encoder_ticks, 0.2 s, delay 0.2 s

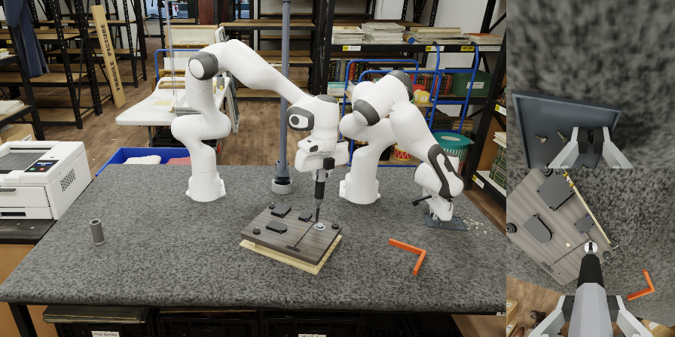R joints 12 11 46 118 -10 54 38, 381 116 271, 1 1 -100, -42 91 0, 32. L joints 27 43 -59 157 94 36 -28, 235 627 15, 0 0 -100, -100 -1 0, 6. Camera 1585 -92 879, -90 -3 -44, -3 100 0
2183,2174,2570,3391,1932,2662,2481,32,2350,2539,1371,3835,3115,2461,1728,6

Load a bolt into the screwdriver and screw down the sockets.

2183,2173,2569,3393,1932,2661,2480,22,2347,2541,1376,3833,3121,2463,1725,5
